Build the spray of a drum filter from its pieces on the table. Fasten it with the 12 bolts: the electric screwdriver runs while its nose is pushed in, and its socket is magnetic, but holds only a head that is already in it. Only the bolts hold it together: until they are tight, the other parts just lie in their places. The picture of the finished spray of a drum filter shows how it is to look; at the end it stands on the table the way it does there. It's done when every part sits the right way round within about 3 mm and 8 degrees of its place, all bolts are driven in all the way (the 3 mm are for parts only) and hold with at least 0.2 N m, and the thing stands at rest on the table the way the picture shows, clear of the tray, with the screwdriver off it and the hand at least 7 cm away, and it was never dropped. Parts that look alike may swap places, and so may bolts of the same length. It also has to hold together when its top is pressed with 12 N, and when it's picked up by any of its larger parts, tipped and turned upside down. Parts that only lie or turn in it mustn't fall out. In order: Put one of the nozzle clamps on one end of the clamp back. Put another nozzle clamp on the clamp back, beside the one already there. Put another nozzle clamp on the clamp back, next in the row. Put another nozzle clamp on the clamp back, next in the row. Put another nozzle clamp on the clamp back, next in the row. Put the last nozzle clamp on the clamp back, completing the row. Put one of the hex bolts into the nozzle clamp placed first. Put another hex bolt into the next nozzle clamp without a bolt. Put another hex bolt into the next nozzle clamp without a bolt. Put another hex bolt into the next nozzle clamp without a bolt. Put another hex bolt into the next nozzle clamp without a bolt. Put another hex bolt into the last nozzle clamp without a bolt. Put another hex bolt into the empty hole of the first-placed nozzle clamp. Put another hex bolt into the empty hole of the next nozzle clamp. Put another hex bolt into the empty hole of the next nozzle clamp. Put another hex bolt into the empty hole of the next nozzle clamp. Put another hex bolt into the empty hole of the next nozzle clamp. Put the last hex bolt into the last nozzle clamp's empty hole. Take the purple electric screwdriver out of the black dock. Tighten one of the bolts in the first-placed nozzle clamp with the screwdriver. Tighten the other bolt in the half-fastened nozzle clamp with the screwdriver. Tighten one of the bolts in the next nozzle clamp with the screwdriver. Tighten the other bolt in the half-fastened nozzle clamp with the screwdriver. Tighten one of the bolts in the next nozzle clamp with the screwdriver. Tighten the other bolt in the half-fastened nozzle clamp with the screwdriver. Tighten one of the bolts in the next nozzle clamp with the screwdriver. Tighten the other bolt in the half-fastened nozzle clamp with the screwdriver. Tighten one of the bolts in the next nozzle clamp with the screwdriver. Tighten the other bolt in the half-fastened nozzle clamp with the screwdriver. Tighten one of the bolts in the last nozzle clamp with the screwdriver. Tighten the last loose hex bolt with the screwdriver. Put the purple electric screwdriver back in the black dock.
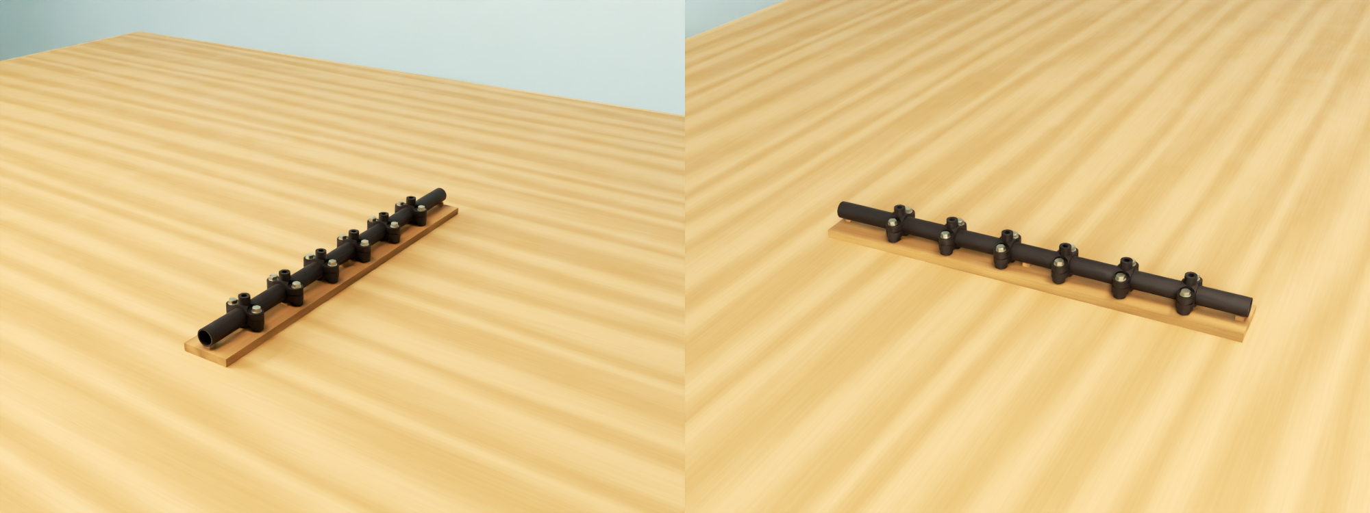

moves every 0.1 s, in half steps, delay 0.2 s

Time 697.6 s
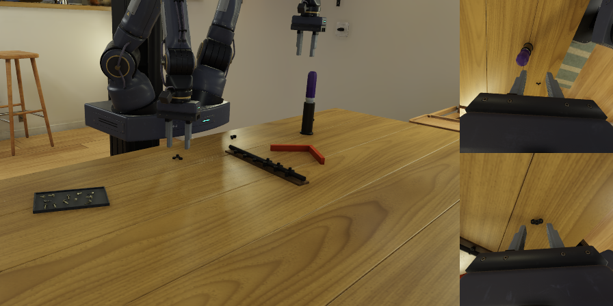C518 R471594544500600499402501521041e459467581 L570534641499600500416499554038e509461688

hold
R498498501500500500500
R498500501
hold
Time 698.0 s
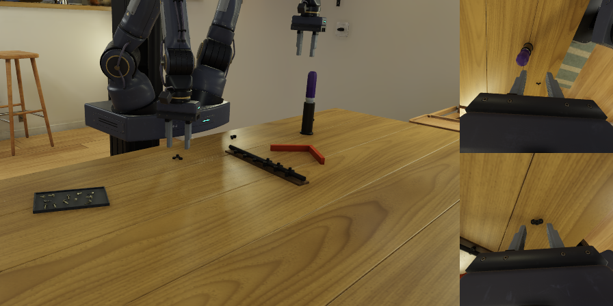C518 R471593544501600500402501521041e458467581 L570534641499600500416499554038e509461688

hold
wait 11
R497500500500500500503
R497506500e509504498
R497514500
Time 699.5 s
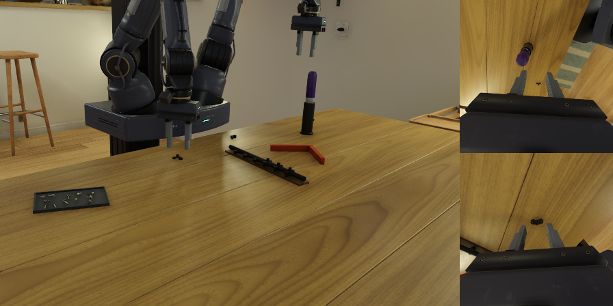C518 R471594544501600500402501521041e459467581 L570534641499600500416499554038e509461688

R496522498e505510471
R496526498502500499495
R498524497
R499518498
